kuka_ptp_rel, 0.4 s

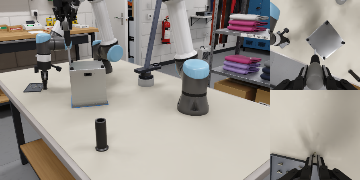R joints -1 15 129 148 93 15, 519 -307 786, 8 -5 -100, 28 96 -3, 11. L joints 36 15 68 83 90 60, 466 -39 1149, 1 0 -100, -40 91 0, 34. Camera 964 1124 1275, -58 -74 -35, -79 62 0

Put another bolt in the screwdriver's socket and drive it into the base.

R: PTP_REL {A1 -0.08, A2 0.01, A3 0.00, A4 -0.06, A5 -0.13, A6 -0.09}
R: GRIP(0.0)
L: GRIP(24.2)
